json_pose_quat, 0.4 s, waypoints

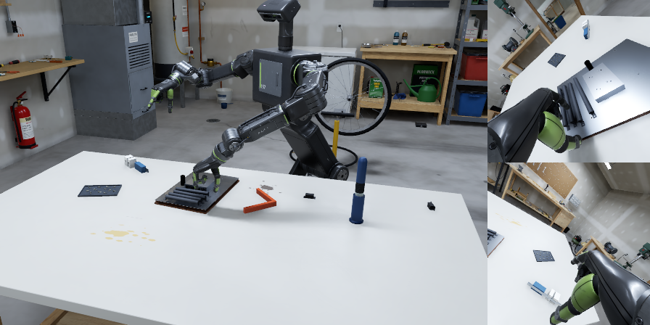R 520 -239 1018, 33 9 -94, 91 24 34, 72, tips 15 -12 123, 15 106 123, 6 43 75, -10 40 66, -21 39 59. L 561 243 831, 1 0 -100, -65 76 -1, 37, tips 15 -11 124, 15 -83 125, 6 -43 74, -10 -41 66, -21 -39 59. Base. Camera 1229 1496 1476, -52 -78 -36, -83 55 0
{"right": {"position": [0.520, -0.239, 1.018], "rotation": [0.105, 0.600, 0.781, 0.139], "gripper": 0.072, "thumb": [0.015, -0.012, 0.123], "index": [0.015, 0.106, 0.123], "middle": [0.006, 0.043, 0.075], "ring": [-0.010, 0.040, 0.066], "little": [-0.021, 0.039, 0.059]}, "left": {"position": [0.561, 0.243, 0.831], "rotation": [0.007, -0.349, 0.937, -0.002], "gripper": 0.037, "thumb": [0.015, -0.011, 0.124], "index": [0.015, -0.083, 0.125], "middle": [0.006, -0.043, 0.074], "ring": [-0.010, -0.041, 0.066], "little": [-0.021, -0.039, 0.059]}, "base": [0.000, 0.000, 0.000]}

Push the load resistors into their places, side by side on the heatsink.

{"right": {"rotation": [0.104, 0.600, 0.781, 0.139], "middle": [0.006, 0.043, 0.074]}, "left": {"position": [0.555, 0.253, 0.831], "rotation": [-0.005, -0.299, 0.954, -0.001], "gripper": 0.039, "thumb": [0.015, -0.010, 0.124], "index": [0.015, -0.084, 0.125], "ring": [-0.010, -0.041, 0.067]}}
